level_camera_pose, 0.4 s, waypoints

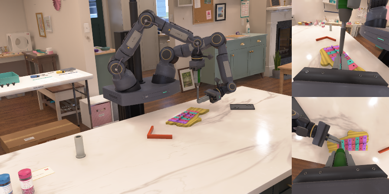R 275 449 1824, -1 100 1, -57 0 -82, 29. L 285 581 1828, -90 21 -38, -39 0 92, 3. Base. Camera 1434, -2 28 96, 100 7 0
R569612706499600501443500418029 L571645707410521462461500592003 B500500500

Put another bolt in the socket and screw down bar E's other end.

R569613706500600501442501418000 L571645707410521462461500592018
